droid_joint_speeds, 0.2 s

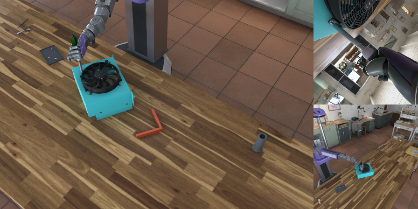R joints -28 84 115 -81 -24 -8, 798 257 274, 83 -55 -10, 54 83 -13, 0, tips 36 64 103, 19 32 74, 5 29 74, -8 26 69, -19 29 64. Torso joints 650. Base. Camera 1497 1298 1344, -52 -37 -77, -59 81 0

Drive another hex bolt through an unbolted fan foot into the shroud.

[0.00, 0.00, 0.006, 0.01, 0.00, -0.01, 1.00, 0.000, 0.000, 0.000, 0.000, 0.000, 0.000, 0.000, 0.000, 0.000, 0.000, 0.000, 0.000, 0.000, 0.000, 0.000, 0.000, 0.000, 0.000, 0.00]
